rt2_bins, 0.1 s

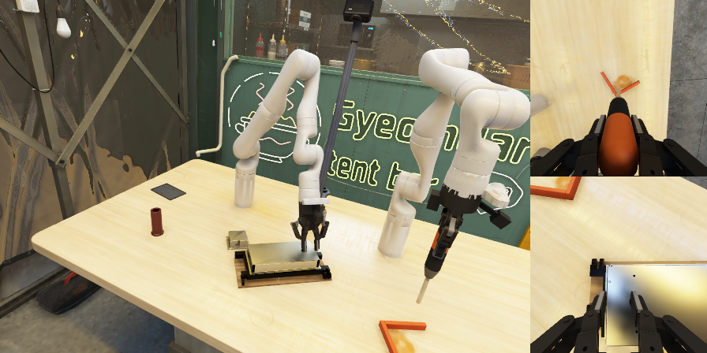R 317 71 854, 36 28 -89, 60 -80 -1, 34. L 470 399 1088, -1 0 -100, 100 -8 -1, 35. Camera 1173 251 1484, -83 -36 -42, -43 90 8

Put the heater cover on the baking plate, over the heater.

0 128 128 126 128 128 128 254 128 128 128 128 128 128 179
